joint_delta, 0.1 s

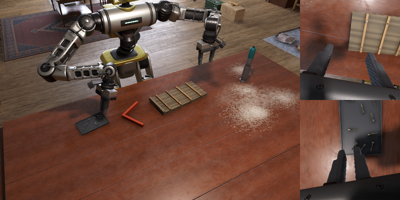R joints 42 55 -65 129 41 -107 135, 352 -267 72, 20 -34 -92, -94 -33 -8, 15. L joints 55 71 -46 121 86 -105 44, 360 320 201, 0 0 -100, 0 -100 0, 60. Torso joints 394. Base. Camera 1241 -427 880, -69 32 -65, 43 90 -1

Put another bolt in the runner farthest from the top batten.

R479558478493448522457500 B500500500
